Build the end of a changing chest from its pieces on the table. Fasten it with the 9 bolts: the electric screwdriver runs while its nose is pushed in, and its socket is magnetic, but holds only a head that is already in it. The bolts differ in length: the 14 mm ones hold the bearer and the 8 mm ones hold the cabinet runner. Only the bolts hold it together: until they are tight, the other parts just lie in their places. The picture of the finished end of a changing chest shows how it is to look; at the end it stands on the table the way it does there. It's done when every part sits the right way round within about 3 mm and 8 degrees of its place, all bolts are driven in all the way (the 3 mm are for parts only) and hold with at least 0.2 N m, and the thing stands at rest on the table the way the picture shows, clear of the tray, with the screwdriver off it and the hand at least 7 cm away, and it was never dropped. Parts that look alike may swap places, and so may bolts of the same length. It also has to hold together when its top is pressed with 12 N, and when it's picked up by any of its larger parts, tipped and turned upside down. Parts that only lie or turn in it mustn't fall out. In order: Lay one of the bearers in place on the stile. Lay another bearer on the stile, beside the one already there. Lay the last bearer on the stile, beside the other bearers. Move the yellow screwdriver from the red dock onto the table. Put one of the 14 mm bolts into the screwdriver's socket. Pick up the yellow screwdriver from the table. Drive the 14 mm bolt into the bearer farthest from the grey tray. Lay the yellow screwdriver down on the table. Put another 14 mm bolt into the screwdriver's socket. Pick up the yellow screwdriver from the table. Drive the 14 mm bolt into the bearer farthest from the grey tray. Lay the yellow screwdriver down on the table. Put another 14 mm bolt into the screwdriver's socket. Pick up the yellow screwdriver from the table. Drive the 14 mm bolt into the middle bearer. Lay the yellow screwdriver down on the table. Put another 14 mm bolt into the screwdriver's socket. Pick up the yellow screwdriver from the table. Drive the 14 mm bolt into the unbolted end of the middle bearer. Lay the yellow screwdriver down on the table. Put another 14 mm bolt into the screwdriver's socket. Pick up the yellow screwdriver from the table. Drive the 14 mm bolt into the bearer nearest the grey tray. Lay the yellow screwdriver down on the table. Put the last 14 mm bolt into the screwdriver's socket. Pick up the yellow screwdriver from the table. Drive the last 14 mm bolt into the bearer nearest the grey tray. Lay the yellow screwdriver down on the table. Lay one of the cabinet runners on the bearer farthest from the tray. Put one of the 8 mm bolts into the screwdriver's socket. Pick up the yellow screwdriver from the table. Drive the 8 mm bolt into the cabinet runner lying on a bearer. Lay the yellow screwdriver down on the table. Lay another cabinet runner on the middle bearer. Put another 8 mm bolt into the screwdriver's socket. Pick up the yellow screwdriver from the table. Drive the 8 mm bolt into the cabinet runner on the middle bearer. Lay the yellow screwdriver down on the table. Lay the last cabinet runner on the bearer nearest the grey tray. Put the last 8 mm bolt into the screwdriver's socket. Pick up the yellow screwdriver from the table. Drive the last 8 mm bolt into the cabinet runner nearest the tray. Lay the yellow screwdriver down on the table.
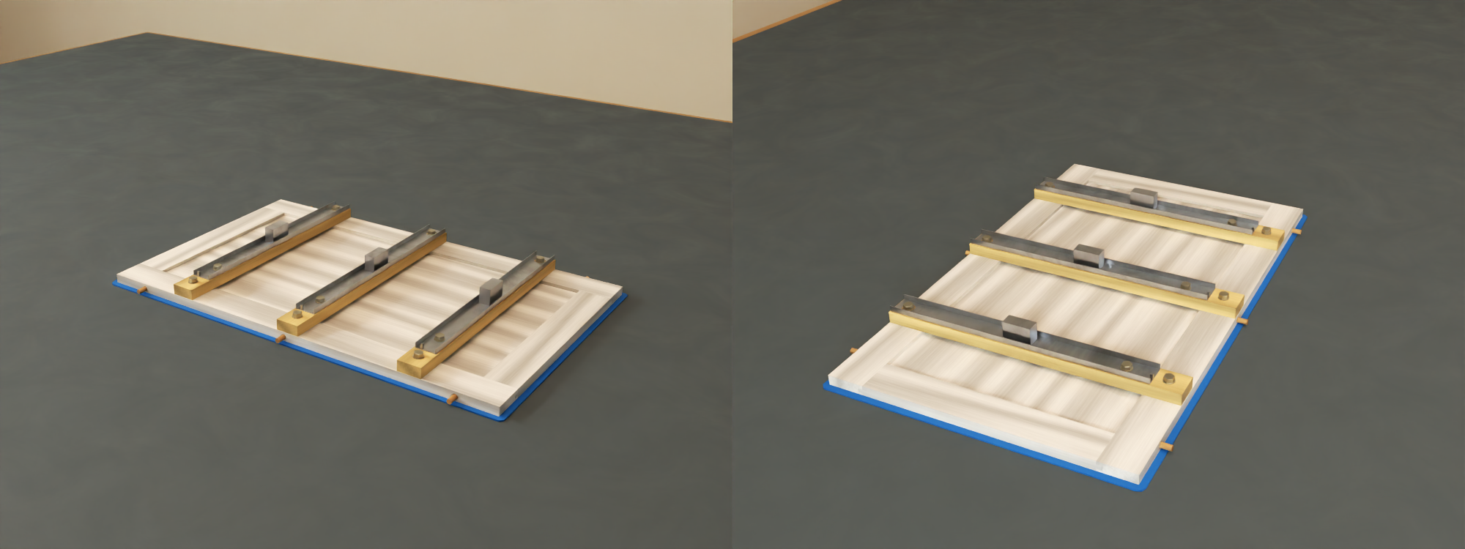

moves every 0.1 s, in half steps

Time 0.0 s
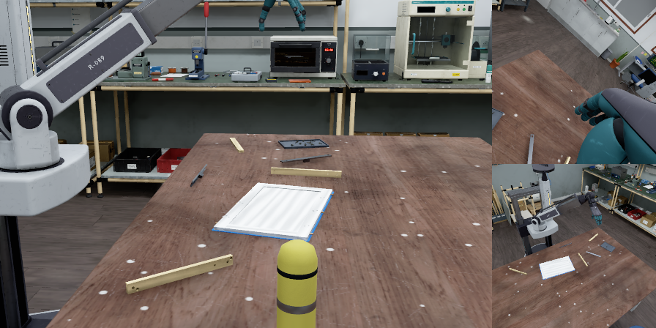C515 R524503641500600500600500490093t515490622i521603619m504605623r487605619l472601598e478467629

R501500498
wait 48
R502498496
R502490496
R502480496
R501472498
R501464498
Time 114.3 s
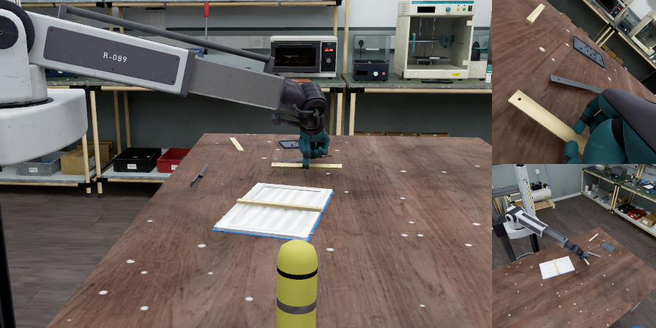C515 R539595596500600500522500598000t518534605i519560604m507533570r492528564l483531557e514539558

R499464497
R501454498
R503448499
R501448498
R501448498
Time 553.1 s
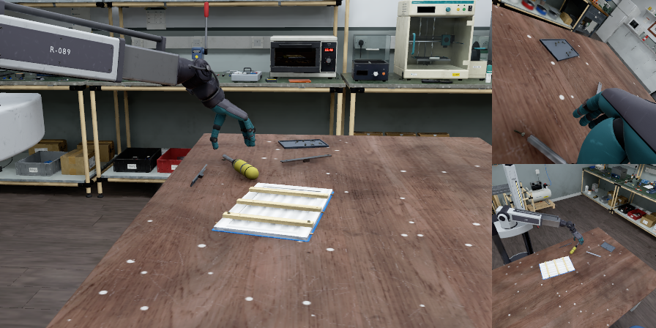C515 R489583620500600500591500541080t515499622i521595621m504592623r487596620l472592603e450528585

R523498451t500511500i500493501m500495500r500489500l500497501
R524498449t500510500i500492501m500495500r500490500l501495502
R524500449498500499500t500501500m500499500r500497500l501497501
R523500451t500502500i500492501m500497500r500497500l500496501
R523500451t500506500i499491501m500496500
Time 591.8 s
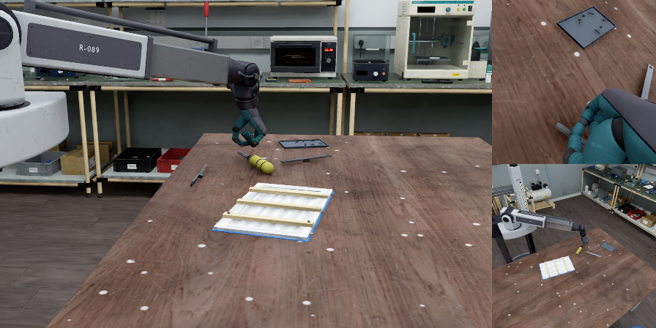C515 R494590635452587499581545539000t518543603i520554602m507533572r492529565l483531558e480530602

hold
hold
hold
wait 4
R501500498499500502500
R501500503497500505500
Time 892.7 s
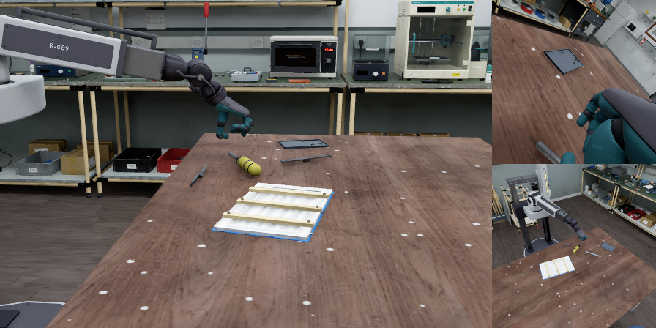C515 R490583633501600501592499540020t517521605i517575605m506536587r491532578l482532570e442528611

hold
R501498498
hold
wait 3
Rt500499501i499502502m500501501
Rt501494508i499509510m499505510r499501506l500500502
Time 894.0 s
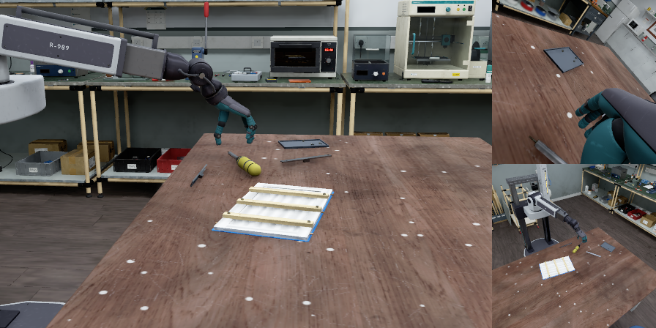C515 R490583633500600500592500540090t515494622i520602619m504596624r488589622l473580606e443527611

R501500498500500500500m500509499r499516497l500517495
Rt500499500r499508498l501507497
Rt500502500i500499500m500499500r500503499l501502499
R504500493t500506500i500496501m500495500r500497500l500499500
R507500486t500509500i500493502m500491500r500492500l500496502
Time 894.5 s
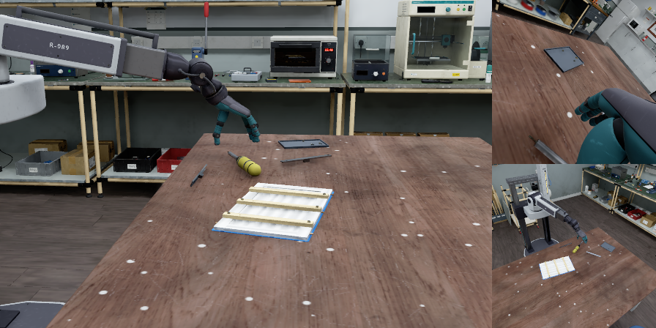C515 R490583633500600500592500540093t515491622i521603619m504604623r487605620l472600600e443527611

R512500472t500511500i500491503m500489500r500490500l500493503
R516500461t499511500i500492502m500489500r500490499l500496502
R519500454t499511500i500491502m500489500r500490499l500495502
R524500449t500510500i500493501m500495500r500490500l500496502
R524500449t500502500i500492501m500495500r500495500l500495502
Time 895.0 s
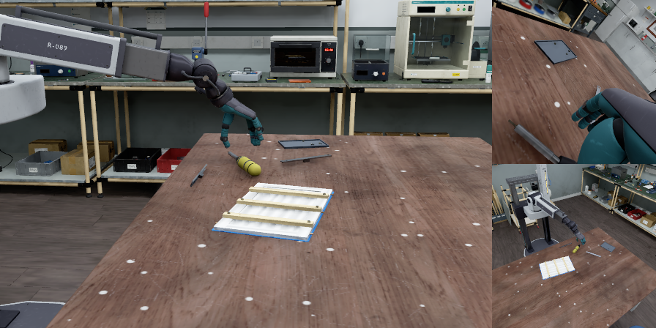C515 R495583622500600500592500540065t515509622i521590622m504587623r487588619l472591603e447528603

R522500448t500499500i500493500m500496500r500495500l501495502
R522500448t500499500r500498500l501498501
R522500453t500501500i500498500l500498501
R517500462t500503500l500497501
R512500472t500501500i500499500m500499500
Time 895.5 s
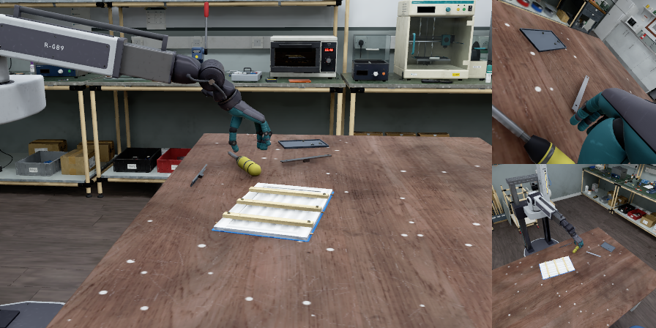C515 R500583610500600500592500540058t515510622i521583623m504583623r487584619l472586605e452528593

R507500486t500506500i500496500m500498500
R503500495t500501500i501500500m499500500
Ri500501500
Rm500501500
hold
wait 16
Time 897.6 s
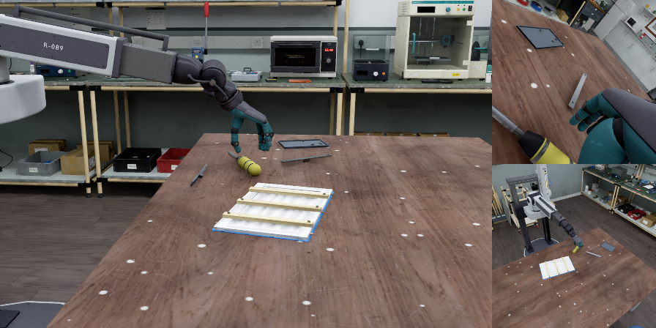C515 R501583608500600500592500540056t515512622i521582623m504583623r487584619l472584606e453528591

R499504497
R497512496500502500500
R496522495500504500500
R492532494500506500500
R492538494500506500500
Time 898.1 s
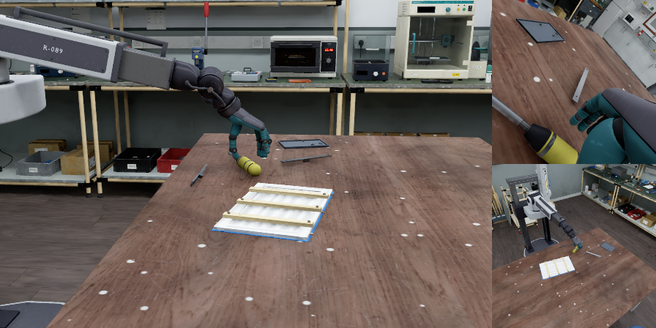C515 R499589608500600500593500537056t515512622i521582623m504583623r487584619l472584606e451531591

R496536494500504500500
R497528496
R499518497
R501510498
hold
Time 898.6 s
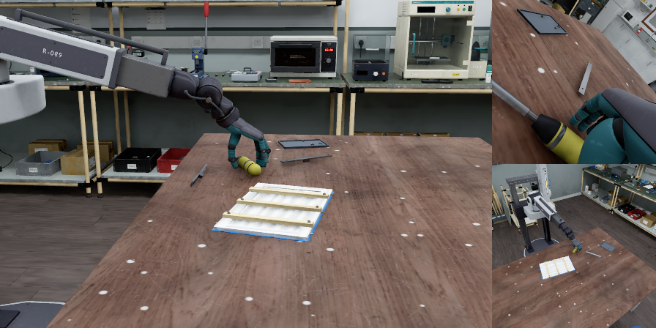C515 R499594607500600500593500536056t515512622i521582623m504583623r487584619l472584606e450537591

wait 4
Ri500498500
Rt500503500i500495500m500496500r500496500l500497501
Rt500504500i500493500m500495500r500495500l500495501
Rt500504500i500493500m500495500r500495500
Rt500503500m500495500r500495500l500496501
Rt500502500i500496500m500495500r500495500
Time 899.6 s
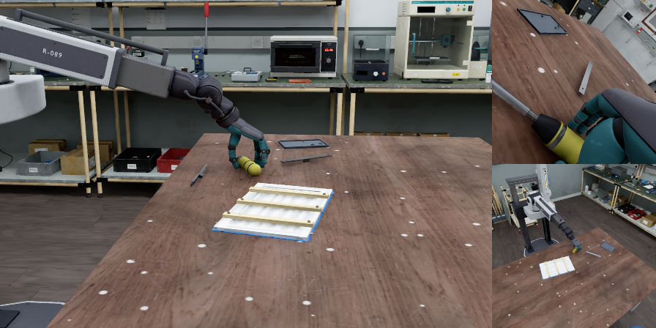C515 R499594607500600500593500536046t515515622i521575623m504578623r488579619l472580607e450537591

Rt500502500i500496500m500495500r500495500l500496501
Rt500503500m500495500r500495500l500496501
Rt500503500i500497500m500495500r500495500l500495501
Rt500504500i500497500m500495500r500495500l500495500
Rt500505500i500497500m500495500r500495500
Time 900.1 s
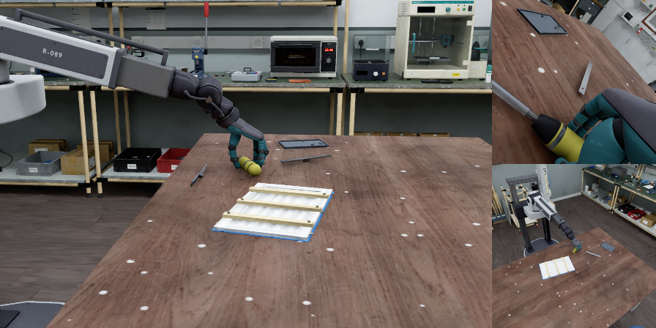C515 R499594607500600500593500536037t515519622i521570623m504570623r488571619l472574608e450537591

Rt500505500i500497500m500495500r500495500l500496500
Rt499505500i500497500m499500500r500495500l500494500
Rt499500500m500501500r500495500l500494500
Rt500506499i500499500m500498499r500499500
Rt501511497i500497499m500496499r500497499
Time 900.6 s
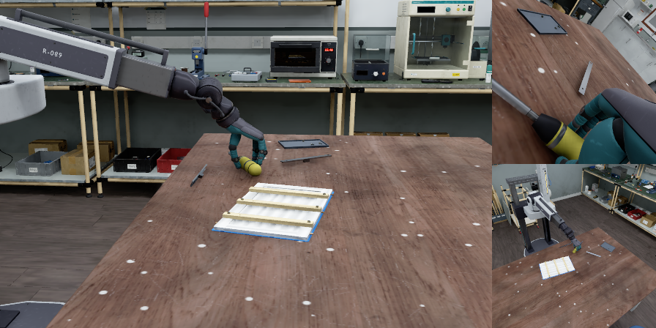C515 R499594607500600500593500536032t515521622i521567623m504568623r487566620l472565608e451537591

Rm500496499
Rt501511497i500496499m500496499l501499500
hold
R501500498500502500500
hold
hold
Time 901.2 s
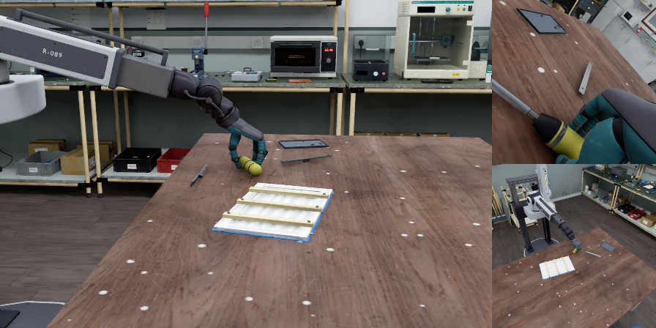C515 R499594607500600499593500536030t515523622i521567623m504567623r487567620l473564608e450537592

hold
Rt502521494i500490498m501493498r501496499
Rt503533488i500483496m501489497r501494498
Rt504538483i499480494m501487495r501493498
Rt504538483i499480494
Rt504538483i499480494l500499500
R501498498
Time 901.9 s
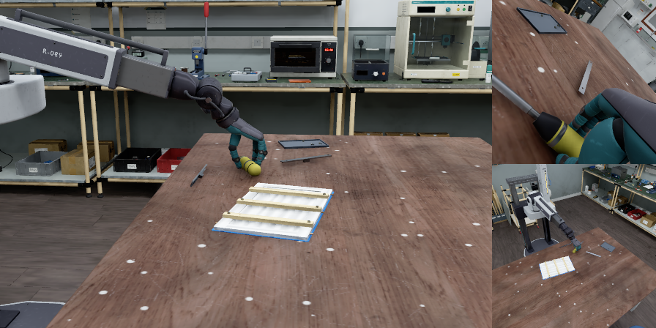C515 R499594607500600499593500536028t516524622i521566623m505566623r488566619l473564608e450537591

hold
hold
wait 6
Rt502538483
hold
hold
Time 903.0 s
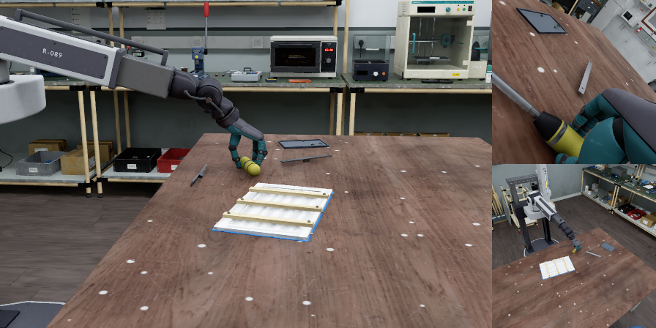C515 R499594607500600500593500536027t517524622i521567623m505566623r488566619l473563608e450537591

hold
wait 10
Rt501538483
hold
R501492498
R501482498
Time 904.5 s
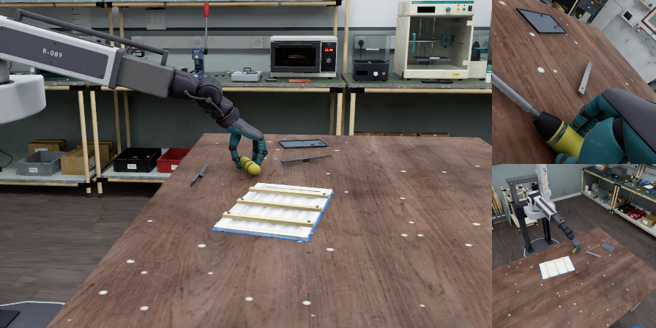C515 R499594607500600500593500535028t516524622i521567623m505566623r488566619l473563608e450537591

R501466498
R500450500
R500436500
R501434498i500479494
R501446498
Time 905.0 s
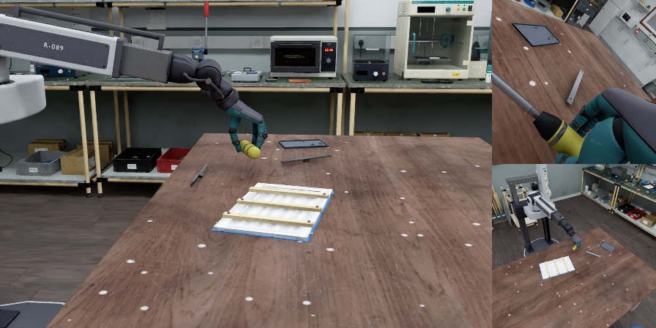C515 R499581607500600499594500535028t516524622i521567623m505566623r488566619l473563608e450526592

R501464498
R501482498
hold
hold
hold
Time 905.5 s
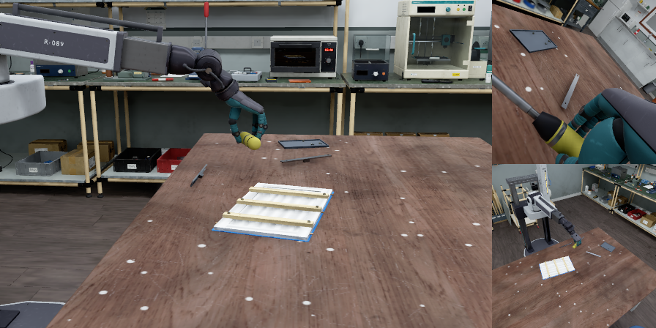C515 R499576607500600499594500535028t516524622i522567623m505566623r488566619l473563608e450522591

hold
B500499500
B500492500
B500481500
B500469500
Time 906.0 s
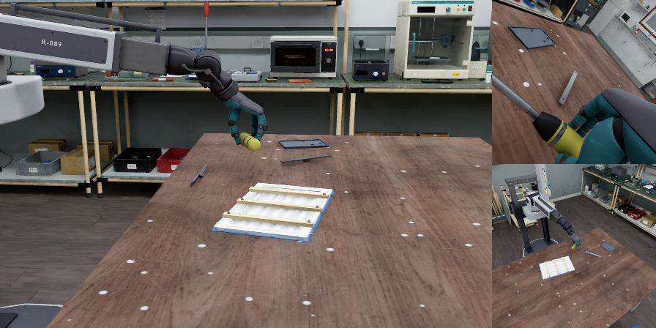C515 R498576602500600499594500535028t516524622i522567623m505566623r488566619l473563608e449522588

B499459500
B499449500
B500442500
B500437500
B500435500
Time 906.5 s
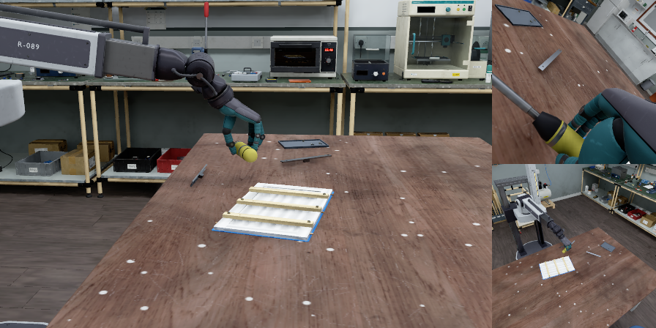C515 R495576572500600500594500535028t516524622i522567623m505566623r488566619l473563608e447522560

B500434500
B499436500
B499440500
B500446500
B500455500
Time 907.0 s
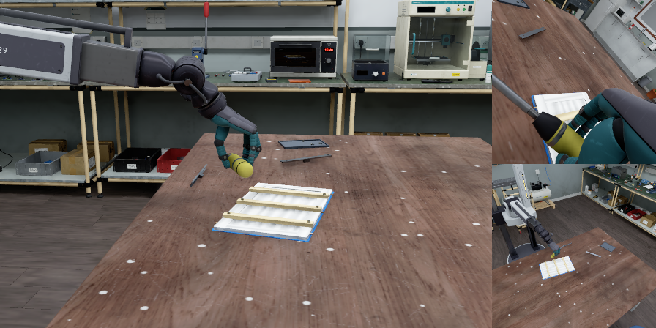C515 R492576541500600500594500535028t516524622i522567623m505566623r488566619l473563608e443522528

B500465501
B500477501
B500489500
hold
hold
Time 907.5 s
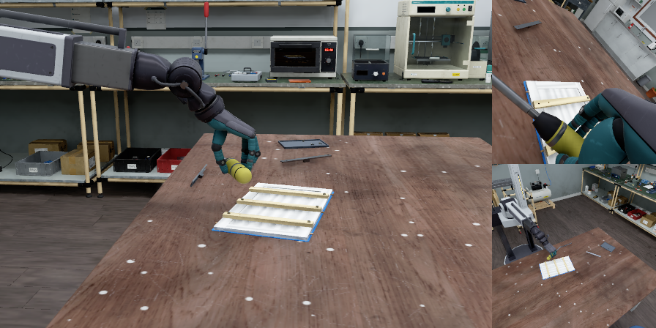C515 R492576533500600500593500536028t516524622i522567623m505566623r488566619l473563608e442522517

hold
hold
hold
hold
hold
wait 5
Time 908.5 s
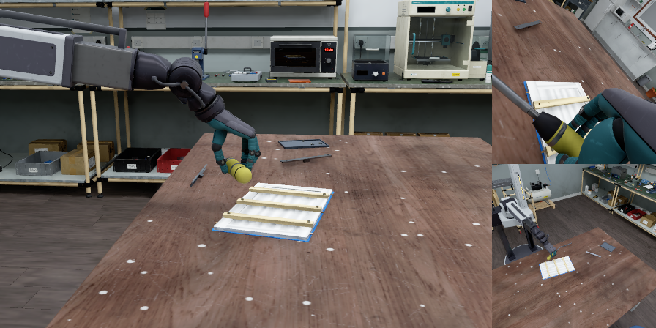C515 R492576533500600500593500536028t516524622i522567623m505566623r488566619l473563608e442522517

R504496500498498499500t500534486i498481495m500489496
R511492501495496497500t500531487i498483495m500490496r500495499
R519486503487490495500t499529489i499484496m500490497
R529480504481484493500t499528490i500485496m500491497
R538476506476482490500t499527490
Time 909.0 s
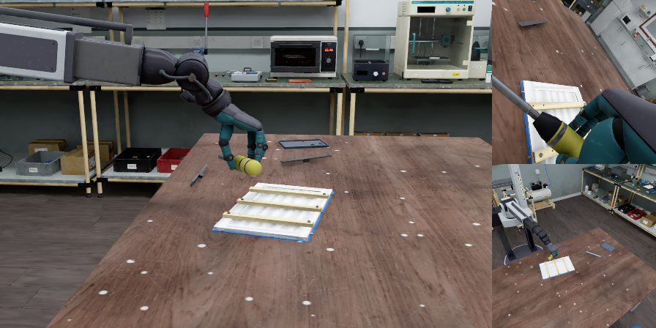C515 R497574534505599489590500544028t516524622i521567623m504567623r487566620l473563608e446520520

R541474507475480487500t499526491i500486496
R540474509475480487500
R538476508476480485500t499525492
R538474508477480484500i499487497m500492497
R538472508477480484500i499488497
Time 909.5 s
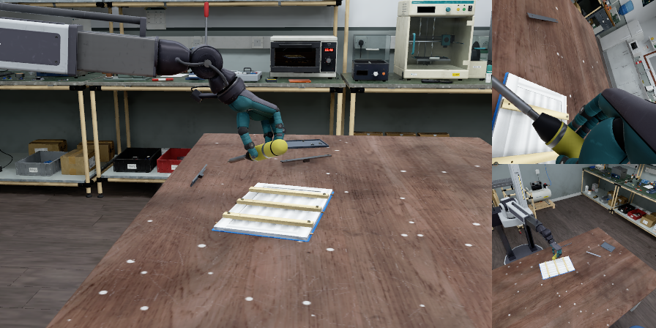C515 R508567536522592469580501559028t515523622i521566623m504566623r488566620l473563608e452517527

R539472507475480483500
R538470504476478481500
R538470504479478480500
R538472504480480481500
R538480506480480481500
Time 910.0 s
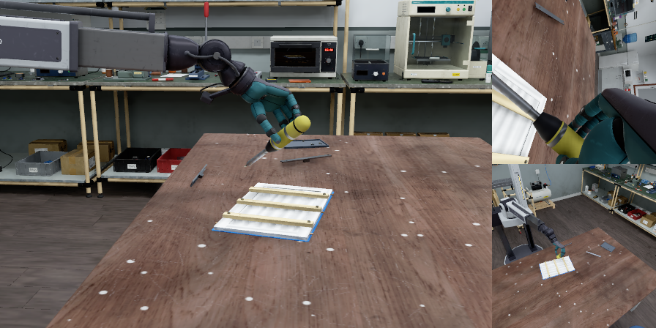C515 R518560537541581458569502572028t515523622i521567623m504566623r487566620l473563608e456515531

R536490505481480479500
R529500504487484482500
R520506501490490488500
R512504499495494493500
hold
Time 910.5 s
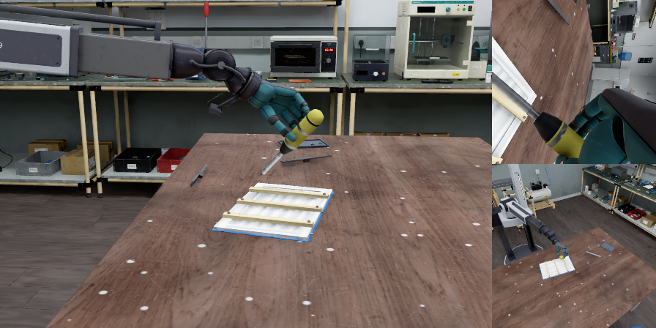C515 R526560538557568455560503580028t515523622i521567623m504566623r487566620l473563608e458519532

hold
hold
hold
hold
hold
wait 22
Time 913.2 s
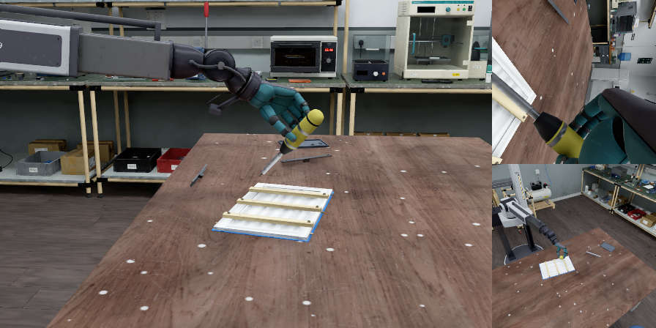C515 R526560538557569455560503580028t515523622i521567623m504566623r487566620l473563608e458519532

hold
hold
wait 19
R498502499
R495508502498500499500
R492516503496498498500
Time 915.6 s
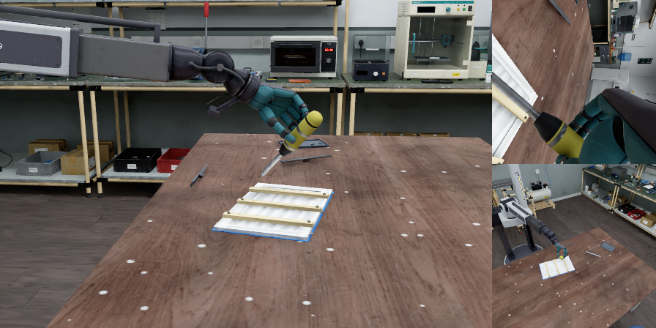C515 R525561538558568454560503580028t515523622i521567623m504566623r487566620l473563608e458520532

R489520503
R489520503498498499500
R492514503498500499500
R496508500498500499500
hold
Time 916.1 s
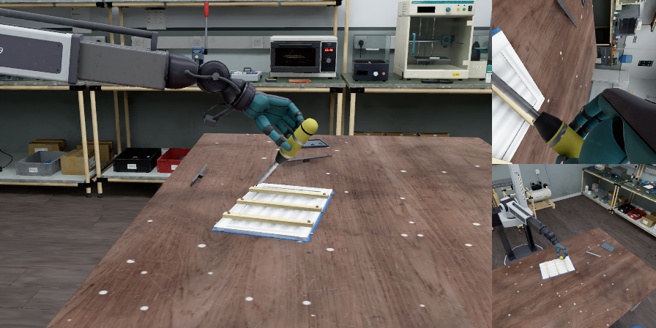C515 R523565539559566454559504581028t515523622i521567623m504566623r487566620l473563608e455524533

hold
hold
hold
hold
hold
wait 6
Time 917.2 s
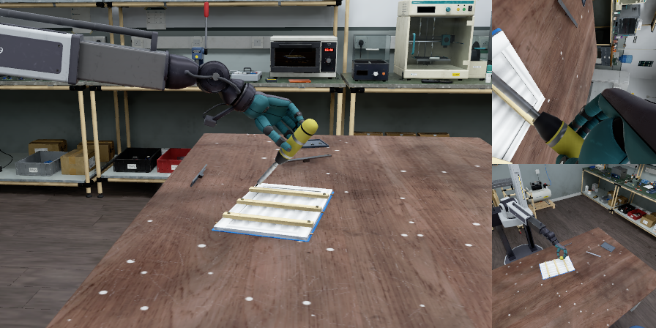C515 R523565539559566454559504581028t515523622i521567623m504566623r487566620l473563608e455524533

hold
hold
Rm501492497
hold
hold
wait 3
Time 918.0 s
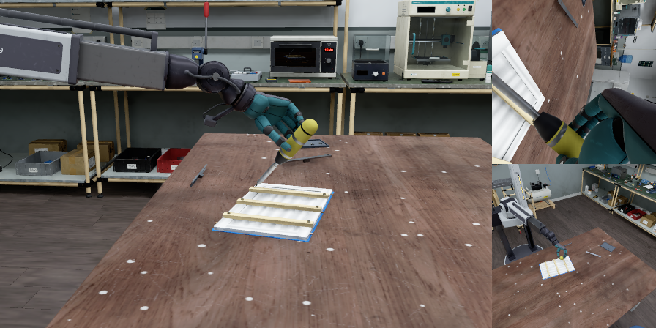C515 R523565539559566454559504581028t515523622i521567623m504566623r487566620l473563608e455524533

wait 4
R497500501
R495500502
R495500502
R497500501
R498502499
